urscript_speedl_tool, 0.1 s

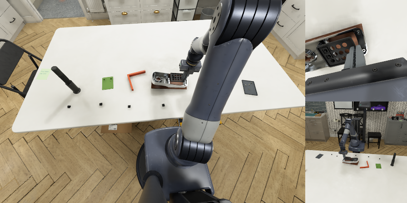R 204 603 494, -7 100 0, 100 7 -2, 3. Base. Camera 676, 0 88 47, 100 0 0

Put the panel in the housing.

speedl(in_tool([0.000, 0.000, 0.000, 0.00, 0.00, 0.00]), a=5)
rq_move(246)
set_base([0.000, 0.000, 0.00])
